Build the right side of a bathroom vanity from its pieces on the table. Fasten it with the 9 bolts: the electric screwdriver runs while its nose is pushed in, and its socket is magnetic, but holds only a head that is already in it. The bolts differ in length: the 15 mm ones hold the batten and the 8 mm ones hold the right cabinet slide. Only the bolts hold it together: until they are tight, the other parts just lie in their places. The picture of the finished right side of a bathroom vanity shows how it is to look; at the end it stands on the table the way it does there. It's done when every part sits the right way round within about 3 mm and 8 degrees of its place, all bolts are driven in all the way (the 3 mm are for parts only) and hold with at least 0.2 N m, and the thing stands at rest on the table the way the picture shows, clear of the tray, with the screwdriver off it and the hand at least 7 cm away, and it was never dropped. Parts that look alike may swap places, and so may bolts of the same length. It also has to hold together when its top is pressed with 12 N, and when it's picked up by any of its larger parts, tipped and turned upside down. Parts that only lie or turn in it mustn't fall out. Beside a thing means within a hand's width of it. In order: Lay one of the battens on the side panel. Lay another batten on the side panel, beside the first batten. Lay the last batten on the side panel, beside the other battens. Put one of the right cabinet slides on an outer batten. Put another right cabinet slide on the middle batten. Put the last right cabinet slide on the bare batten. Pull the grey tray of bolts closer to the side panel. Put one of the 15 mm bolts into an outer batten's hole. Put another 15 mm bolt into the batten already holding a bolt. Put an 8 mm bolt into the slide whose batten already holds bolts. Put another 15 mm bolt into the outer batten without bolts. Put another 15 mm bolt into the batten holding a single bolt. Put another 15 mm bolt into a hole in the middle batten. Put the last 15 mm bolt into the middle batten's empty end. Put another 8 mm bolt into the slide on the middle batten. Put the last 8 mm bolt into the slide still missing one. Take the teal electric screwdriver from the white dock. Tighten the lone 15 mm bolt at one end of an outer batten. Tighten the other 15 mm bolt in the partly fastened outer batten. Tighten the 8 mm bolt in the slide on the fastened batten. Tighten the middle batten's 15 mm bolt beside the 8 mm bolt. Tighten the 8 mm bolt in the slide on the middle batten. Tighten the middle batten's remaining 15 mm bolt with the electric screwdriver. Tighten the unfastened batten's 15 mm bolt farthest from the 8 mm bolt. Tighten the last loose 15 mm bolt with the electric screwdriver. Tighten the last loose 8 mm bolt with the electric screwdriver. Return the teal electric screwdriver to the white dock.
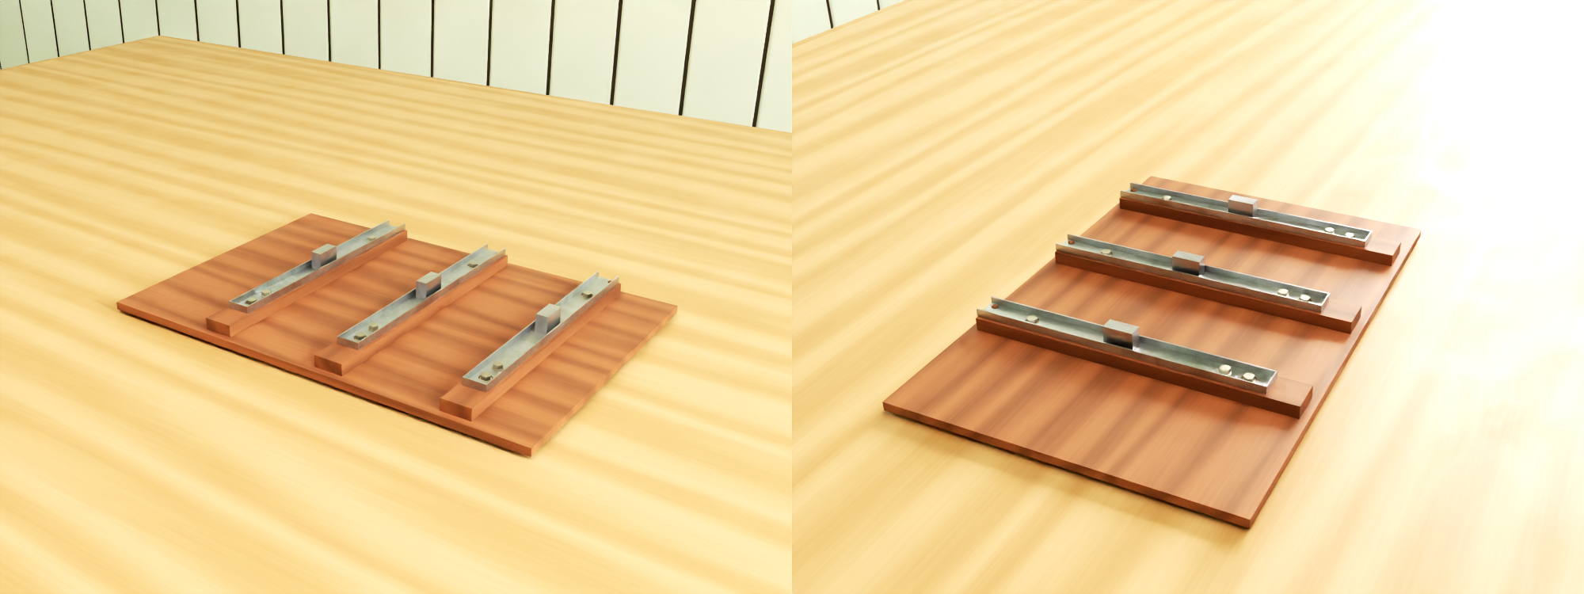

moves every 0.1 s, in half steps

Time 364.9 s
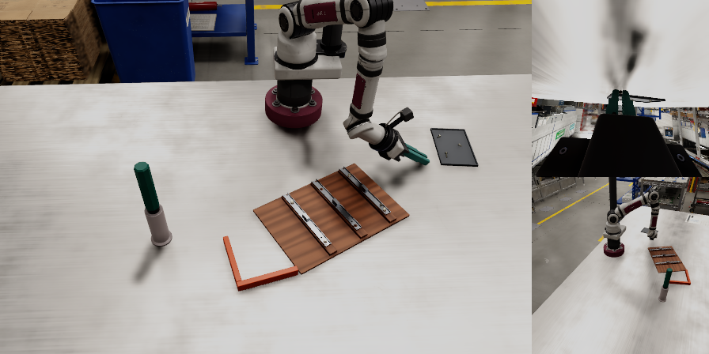C546 R609705465580558512486499599006

R497456492486488498500
R492450479470474498500
R487460470458464497500
R483476469451460496500
R480490467450458495500
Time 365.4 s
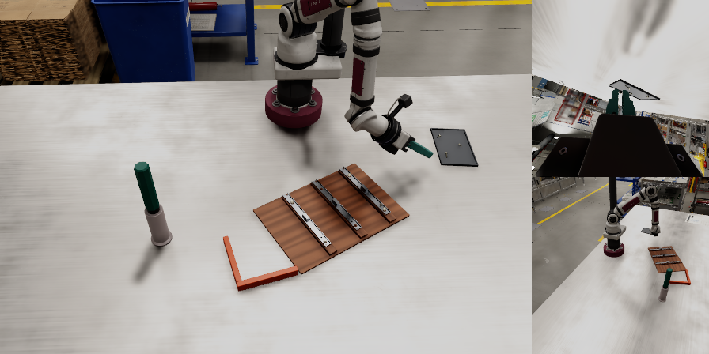C546 R607695460579560514464526590006

R476496465449458497500
R471498463448458499500
R469498462448458499500
R465498460447458501500
R461500459449458501500
